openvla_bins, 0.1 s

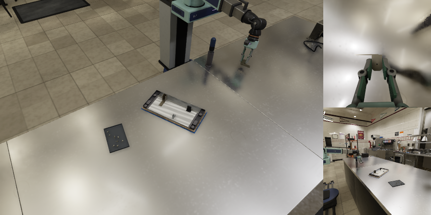R 544 -313 1403, -19 85 48, -78 -43 46, 24. Base. Camera 1647, -1 -67 -74

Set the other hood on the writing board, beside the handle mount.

117 136 119 131 143 129 54 128 128 128
